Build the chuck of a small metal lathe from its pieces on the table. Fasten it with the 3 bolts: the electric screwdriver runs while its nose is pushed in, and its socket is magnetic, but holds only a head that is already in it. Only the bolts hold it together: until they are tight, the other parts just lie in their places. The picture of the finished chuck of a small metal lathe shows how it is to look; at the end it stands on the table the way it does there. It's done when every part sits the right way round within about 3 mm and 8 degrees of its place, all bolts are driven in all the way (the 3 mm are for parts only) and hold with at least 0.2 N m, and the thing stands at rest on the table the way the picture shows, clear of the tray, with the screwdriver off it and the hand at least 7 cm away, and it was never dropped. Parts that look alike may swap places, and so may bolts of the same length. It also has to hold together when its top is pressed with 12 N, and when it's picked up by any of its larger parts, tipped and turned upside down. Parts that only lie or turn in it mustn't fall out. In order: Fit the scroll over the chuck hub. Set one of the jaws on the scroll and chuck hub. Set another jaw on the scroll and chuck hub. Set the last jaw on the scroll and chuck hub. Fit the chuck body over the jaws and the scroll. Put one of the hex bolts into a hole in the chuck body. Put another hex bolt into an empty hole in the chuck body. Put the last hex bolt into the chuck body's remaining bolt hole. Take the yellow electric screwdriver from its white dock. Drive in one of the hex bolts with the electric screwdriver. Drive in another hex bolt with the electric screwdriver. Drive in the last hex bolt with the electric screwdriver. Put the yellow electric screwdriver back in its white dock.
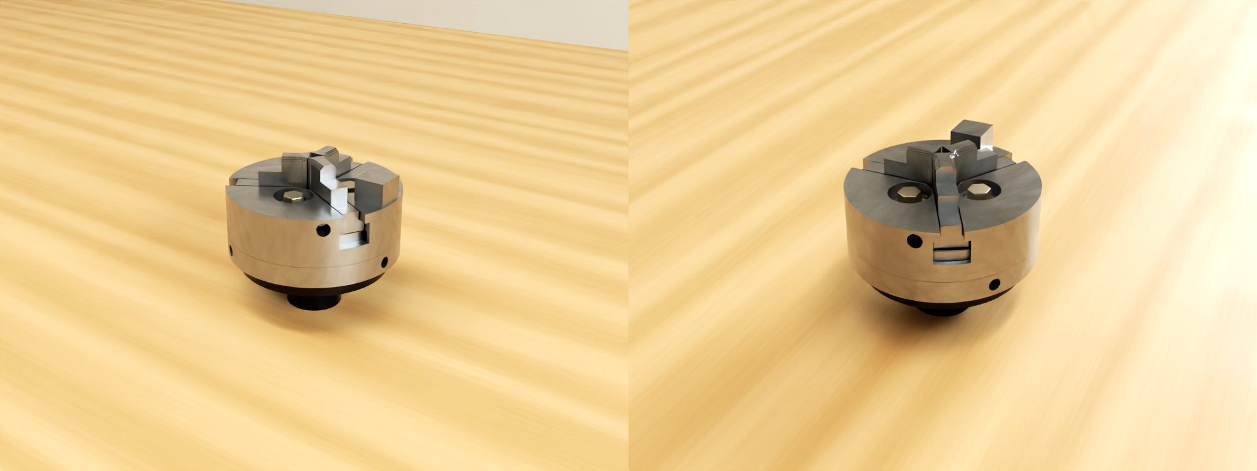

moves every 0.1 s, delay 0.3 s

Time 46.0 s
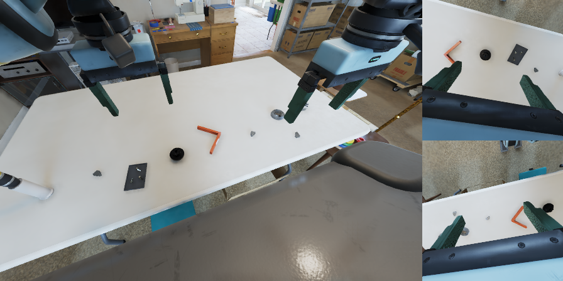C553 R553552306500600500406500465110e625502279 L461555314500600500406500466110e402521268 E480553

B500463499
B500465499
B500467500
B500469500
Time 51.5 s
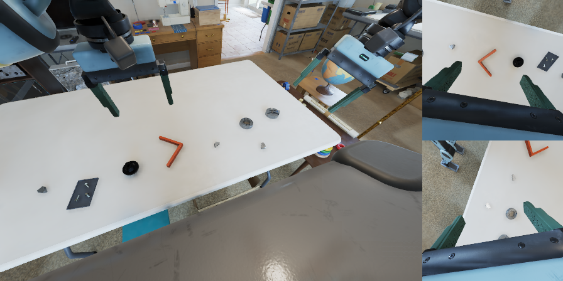C553 R571565336457590499428467561110e639535276 L461556314500600500406500466110e402522268 E480553

R496536520487517505500e492529515
R491535520487516504500e490526517
R488538518486515503500e488524519
R485534518486514501500e486520520
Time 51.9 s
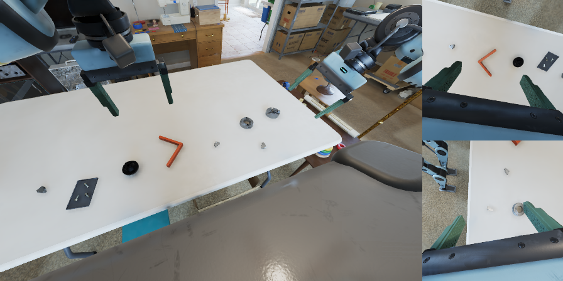C553 R572579345447585496452474584110e636548281 L461556314500600500406500466110e402522268 E480553

R482535516487512499500e483518522
R479535515487511498500e481516522
R478534514488511497500e480512523
R477532514489510495500e478509523
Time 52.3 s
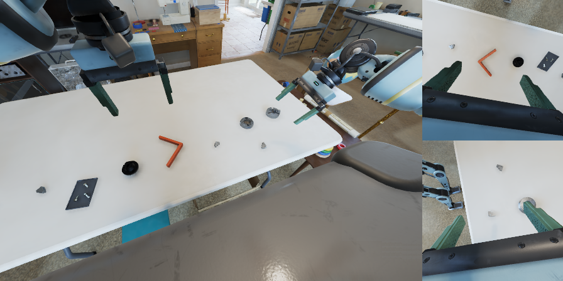C553 R567593352443581490473493596110e630556290 L461555314500600500406500466110e403521268 E480553

R478529513490509493500e477506524
R479525513492508492500e477502523
R481524512493508490500e476500522
R483520513494508489500e475496521
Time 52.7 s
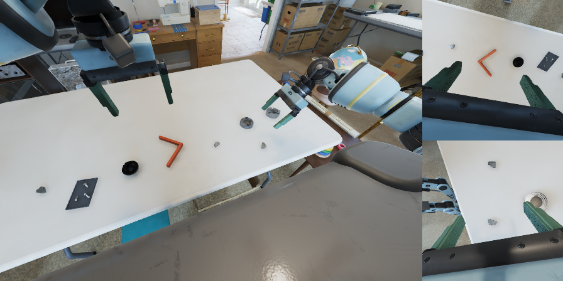C553 R557608359445582484488512599110e620561300 L461555314500600500406500466110e402521268 E480553

R485518514496508489500e475494520
R488515515497507489500e477492519
R490510515499507488500
R493507516500507488500e478489515
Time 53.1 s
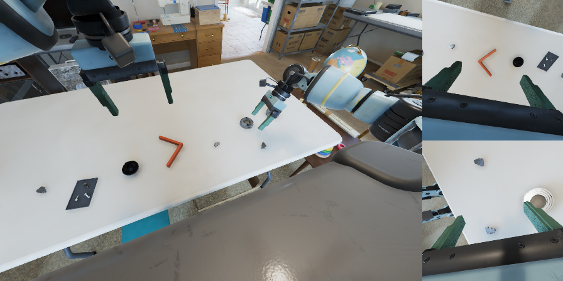C553 R549618364456588480503523597110e610560310 L461555314500600500406500466110e403521268 E480553

R496503517501507488500
R499502517502507488500e480486512
R500501516503506489500e482485510
R501495518504506490500
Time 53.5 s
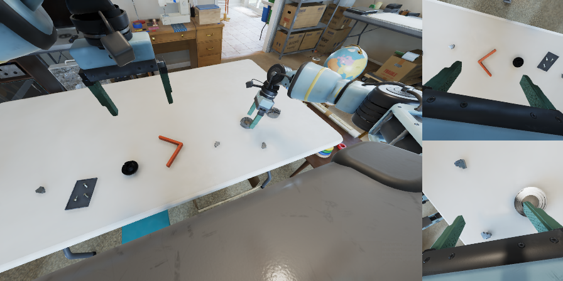C553 R545622371470594483517523596110e600555316 L461554314500600500406500466110e403521268 E480553

R503494517504506490500e484487507
R504495515504505491500
R504493515505504492500e488487505
R504493513504504493500
